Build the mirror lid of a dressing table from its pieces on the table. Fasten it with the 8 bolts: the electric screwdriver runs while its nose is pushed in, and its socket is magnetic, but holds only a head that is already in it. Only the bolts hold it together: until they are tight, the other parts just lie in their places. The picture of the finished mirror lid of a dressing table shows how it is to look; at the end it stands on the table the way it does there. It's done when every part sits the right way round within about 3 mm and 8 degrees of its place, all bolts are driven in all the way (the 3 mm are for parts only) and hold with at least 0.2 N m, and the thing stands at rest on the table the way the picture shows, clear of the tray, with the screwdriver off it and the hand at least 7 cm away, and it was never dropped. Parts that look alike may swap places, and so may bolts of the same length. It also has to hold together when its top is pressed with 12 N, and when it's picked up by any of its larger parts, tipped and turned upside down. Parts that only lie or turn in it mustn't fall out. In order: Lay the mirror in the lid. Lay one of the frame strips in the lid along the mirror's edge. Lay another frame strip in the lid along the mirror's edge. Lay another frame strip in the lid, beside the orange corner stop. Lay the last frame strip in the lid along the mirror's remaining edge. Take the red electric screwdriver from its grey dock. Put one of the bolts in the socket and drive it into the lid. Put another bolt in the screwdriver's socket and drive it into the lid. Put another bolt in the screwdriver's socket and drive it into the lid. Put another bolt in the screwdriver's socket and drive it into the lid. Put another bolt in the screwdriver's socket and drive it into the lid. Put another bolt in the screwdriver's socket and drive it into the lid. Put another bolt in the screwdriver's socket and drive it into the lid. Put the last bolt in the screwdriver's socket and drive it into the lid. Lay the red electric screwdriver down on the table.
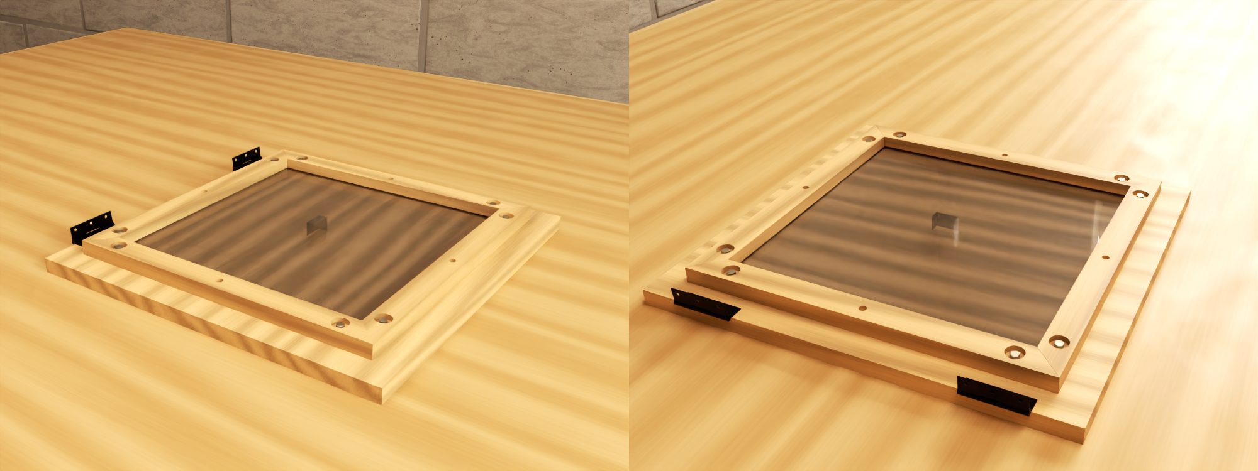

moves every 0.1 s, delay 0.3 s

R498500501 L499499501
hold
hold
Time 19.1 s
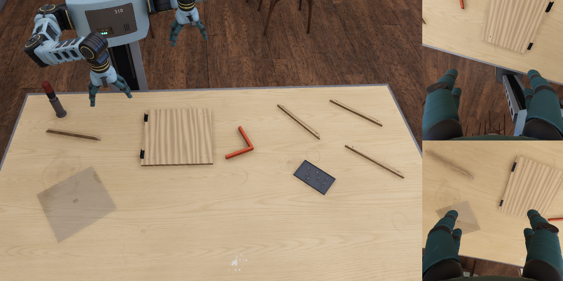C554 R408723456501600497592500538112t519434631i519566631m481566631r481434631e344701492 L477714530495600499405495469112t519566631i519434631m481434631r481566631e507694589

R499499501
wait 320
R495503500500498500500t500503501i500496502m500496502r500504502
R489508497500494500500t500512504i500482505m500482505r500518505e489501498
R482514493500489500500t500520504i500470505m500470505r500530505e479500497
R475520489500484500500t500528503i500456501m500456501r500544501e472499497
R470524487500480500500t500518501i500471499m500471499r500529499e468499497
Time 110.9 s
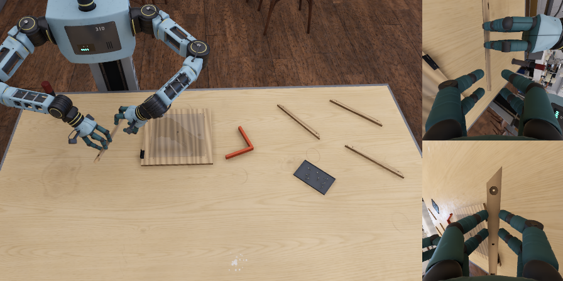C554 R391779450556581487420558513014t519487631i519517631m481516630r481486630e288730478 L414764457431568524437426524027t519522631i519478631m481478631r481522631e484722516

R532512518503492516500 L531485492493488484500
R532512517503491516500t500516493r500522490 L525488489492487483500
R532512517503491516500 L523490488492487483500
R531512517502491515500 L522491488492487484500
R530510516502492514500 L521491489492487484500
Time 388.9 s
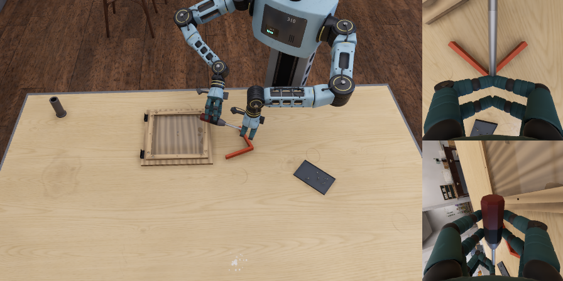C554 R502783483487550414512587548025t519480631i519521630m481521630r481480631e467738592 L534787463501600504540496592000t519505608i519495609m481495609r481505608e614725469

Ri499461476m499461477r499537479
Ri499461476m499461477r499537479
Ri499461476m499461477r499537479
Ri499461476m499461477r499537479
Ri499461476m499461477r499537479
Ri499461476m499461477r499537479
Ri499461476m499461477r499537479
Ri499461476m499461477r499537479
Ri499461476m499461477r499537479
Ri499461476m499461477r499537479
Ri499461476m499461477r499537479
Ri499461476m499461477r499537479
Ri499461476m499461477r499537479
Ri499461476m499461477r499537479
Ri499461476m499461477r499537479
Ri499461476m499461477r499537479
Ri499461476m499461477r499537479
Ri499461476m499461477r499537479
Ri499461476m499461477r499537479
Ri499461477m499461477r499537479
Ri499461477m499461477r499537479
Ri499461477m499461477r499537479
Ri499461476m499461477r499537479
Ri499461476m499461477r499537479
Ri499461477m499461477r499537479
Ri499461477m499461477r499537479
Ri499461477m499461477r499537479
Ri499461477m499461477r499537479
Ri499461477m499461477r499537479
Ri499461477m499461477r499537479
Ri499461477m499461477r499537479
Ri499461477m499461477r499537479
Ri499461477m499461477r499537479
Ri499461477m499461477r499537479
Ri499461477m499461477r499537479
Ri499461477m499461477r499537479
Ri499461477m499461477r499537479 Lt500496498i500505496m500506496r500494496
Ri499461477m499461477r499537479 Lt500499499i500502499m500502499r500498499
Ri499461477m499461477r499537479 Lt500501500i500499500m500499500r500501500
Ri499461477m499461477r499537479 Lt500504500i500496500m500497500r500503500
Ri499461477m499461477r499537479 Lt500506500i500493500m500495499r500505499
Ri499461477m499461477r499537479 Lt500507500i500492500m500495499r500505499
Ri499461477m499461477r499537479 Lm500496500r500504500
Ri499461477m499461477r499537479 Li500497500
R499499501i499461477m499461477r499537479 L502498500t500501501
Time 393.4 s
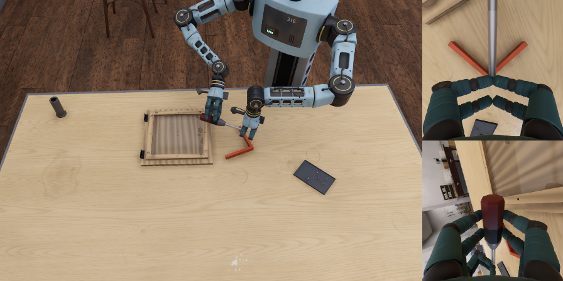C554 R502783483487550414512587548025t519480631i519521630m481521630r481480631e467738592 L534787463501600504540496592000t519508608i519492609m481491609r481509609e614725469

R494499503i499461477m499461477r499537479 L508494498
R489498505499500501500i499461477m499461477r499537479 L517490494500501500500
R487496505499499503500i499461477m499461477r499537479 L528489489500504500500
R488493502500498506500i499461477m499461477r499537479 L535492485500508500500m500499500
R493490496500496510500i499461477m499461477r499537479 L531497483500514499500e526494497
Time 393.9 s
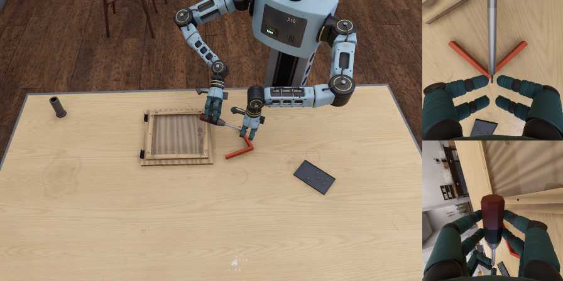C554 R501784483487550414513587548025t519480631i519521630m481521630r481480631e467738593 L535786462501600504540496592010t519513609i519487609m481488609r481512609e615724469

R496488492500495513500i499461477m499461477r499537479 L524502484500519499500
R498487489500494515500i499461477m499461477r499537479 L518505486500523499500
R499486489500494516500i499461477m499461477r499537479 L516506487500523500500
R499485488499494517500i499461477m499461477r499537479 L516505488500523500500t500498498i500503498m500503498r500497498
R498486489499494517500i499461477m499461477r499537479 L516505487500523500500t500496497i500506496m500506496r500494496
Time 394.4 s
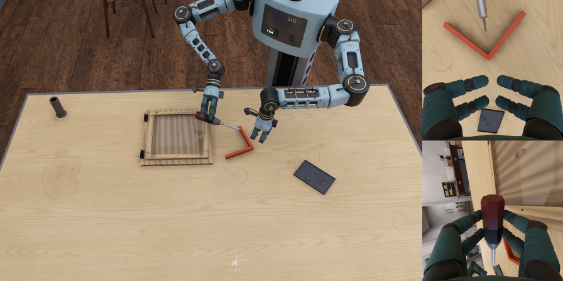C554 R496781482485548413501588548025t519480631i519521630m481521630r481480631e466735594 L546784457502600503553496585010t519513609i519487609m481487609r481512609e626722467

R498486489499494516500i499461477m499461477r499537479 L515505487500523500500t500494496i500508495m500509495r500492495
R499487489500494516500i499461477m499461477r499537479 L515506487500523500500i500507496r500493496
R499486489500494516500i499461477m499461477r499537479 L515506487499523500500t500496499i500505498r500495498
R499486489500493517500i499461477m499461477r499537479 L516506487499523499500t500503504i500496505m500496504r500504504
R499486489500493516500i499461477m499461477r499537479 L516505487499523499500i500495505r500505504e508497501
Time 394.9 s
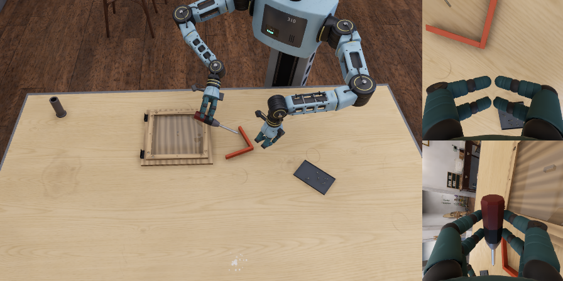C554 R495777477482543412475585547025t519480631i519521630m481521630r481480631e466733589 L552787452503600503580496561002t519509606i519492606m481492606r481507606e632723468

R498487489499493516500i499461477m499461477r499537479 L516505487500523500500t500503502
R498488489499494516500i499461477m499461477r499537479 L516505487500523500500
R498488488499494517500i499461477m499461477r499537479 L517506487500523500500
R498488488500494517500i499461477m499461477r499537479 L516505487500523500500
R498488489500494516500i499461477m499461477r499537479 L516505488500523500500
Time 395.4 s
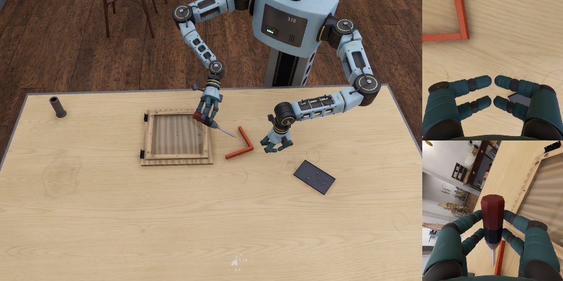C554 R493772472481539410450575543025t519480631i519521630m481521630r481480631e466729585 L559789447504600501596496529004t519510609i519490609m481490609r481510608e636722468

R499489489500494516500i499461477m499461477r499537479 L515505488499523500500
R498489489500494516500i499461477m499461477r499537479 L515505488499523500500
R499489489500494516500i499461477m499461477r499537479 L515504487499523500500
R498488489500493516500i499461477m499461477r499537479 L515504487500523500500
R498489489500493516500i499461477m499461477r499537479 L515504487500523500500
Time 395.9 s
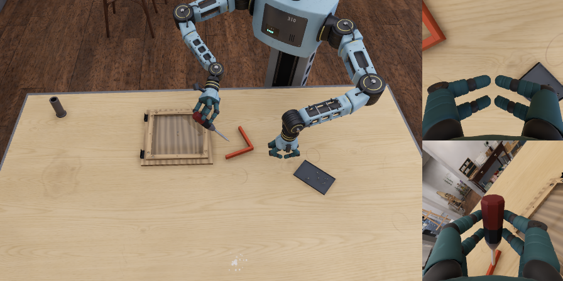C554 R491768466480533408429560537025t519480631i519521630m481521630r481480631e466726581 L566792443504600500600496494005t519511609i519490609m481490609r481511609e641723469

R497490489499494517500i499461477m499461477r499537479 L515504488500523499500
R498490488499494517500i499461477m499461477r499537479 L515505488499523499500
R498491489500494516500i499461477m499461477r499537478 L515505487499523500500
R498491489500494516500i499461477m499461477r499537478 L515505487500523500500e502498500
R499491489500494516500i499461477m499461477r499537478 L515505488500523500500
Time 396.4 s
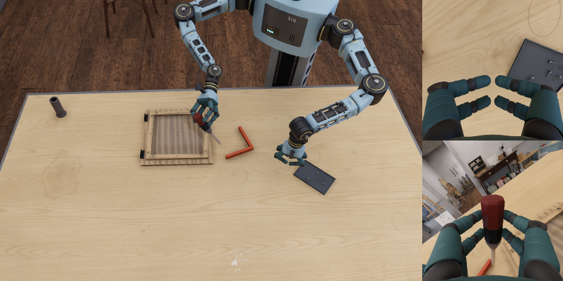C554 R489764461482528406413539529025t519480631i519521630m481521630r481480631e467722577 L574794438503600499591496459005t519511609i519490609m481490609r481511609e643723469

R498491489500494517500i499461477m499461477r499537478 L515504488499523500500
R497491489500493516500i499461477m499461477r499537478 L515504488499523500500
R498491490500493516500i499461477m499461477r499537478 L515504488500523500500
R498494491500494514500i499461477m499461477r499537478 L515504488500523500500
R499501493499496512500i499461477m499461477r499537478 L514504488499522500500
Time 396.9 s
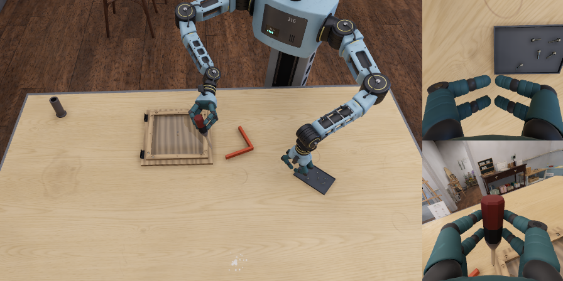C554 R487761455484524404403516520025t519480631i519521630m481521630r481480631e468719573 L582797432503600497571496430005t519511609i519490609m481490609r481511609e645723470

R499509495499497508500i499461477m499461477r499537478 L514505489499521500500
R500514498i499461477m499461477r499537478 L511504492499517500500
R500514500500499502500i499461477m499461477r499537478 L509502494500512499500
R500509501i499461477m499461477r499537478
Ri499461477m499461477r499537478 L502499500500503500500
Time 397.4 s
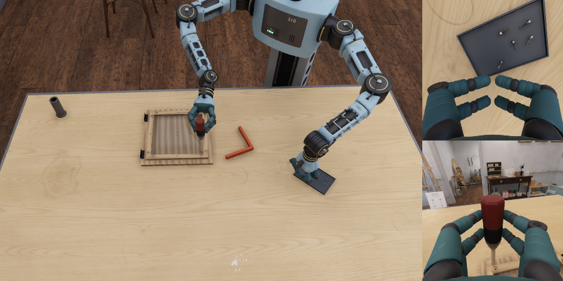C554 R485760451488520403401496512025t519480631i519521630m481521630r481480631e470719570 L589799427501600496543496410005t519511609i519490609m481490609r481511609e647724470

R500500502i499461477m499461477r499537478
Ri499461477m499461477r499537478
Ri499461477m499461477r499537478
Ri499461477m499461477r499537478
Ri499461477m499461477r499537478
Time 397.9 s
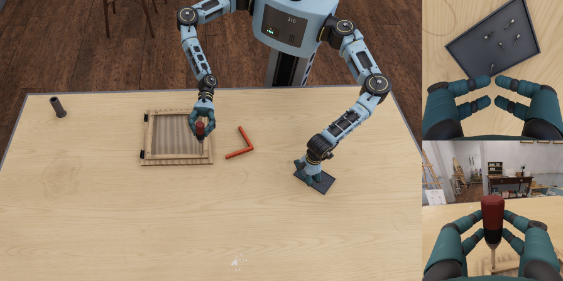C554 R485765450488520403401494511025t519480631i519521630m481521630r481480631e470722570 L592800425501600496533496406005t519511609i519490609m481490609r481511609e647724470

Ri499461477m499461477r499537478 L500499501
Ri499461477m499461477r499537478
Ri499461477m499461477r499537478
Ri499461477m499461477r499537478
Ri499461477m499461477r499537478
Ri499461477m499461477r499537478
Ri499461477m499461477r499537478
Ri499461477m499461477r499537478
Ri499461477m499461477r499537478
Ri499461477m499461477r499537478
R500500502i499461477m499461477r499537478
R499503503i499461477m499461477r499537478
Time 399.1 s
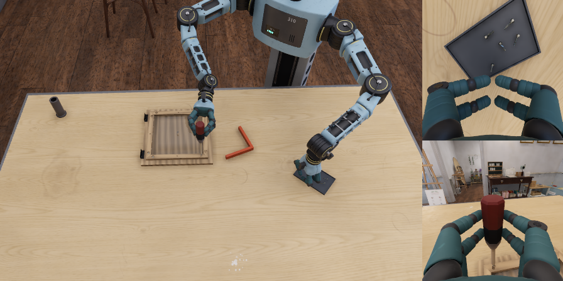C554 R485765450488520403401494511025t519480631i519521630m481521630r481480631e470722570 L592800425501600496533496406005t519511609i519490609m481490609r481511609e647724470

R499506503i499461477m499461477r499537478
R499507503i499461477m499461477r499537478
R500508502i499461477m499461477r499537478
R501509502i499461477m499461477r499537478
R501509501i499461477m499461477r499537478
R500509502i499461477m499461477r499537478
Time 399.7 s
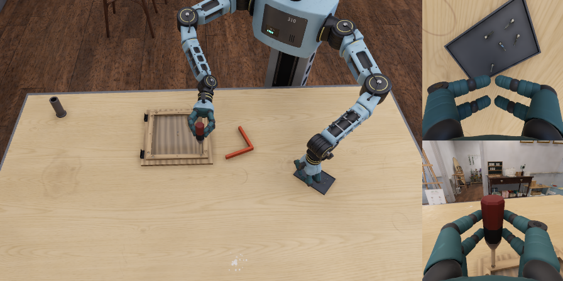C554 R485767451488520403401494511025t519480631i519521630m481521630r481480631e471723570 L592800425501600496533496406005t519511609i519490609m481490609r481511609e647724470

R500509502i499462477m499461477r499537478
R500510502i499462477m499461477r499537478
R500509501i499462477m499461477r499537478
R500506501i499462477m499461477r499537478
Ri499462477m499461477r499537478
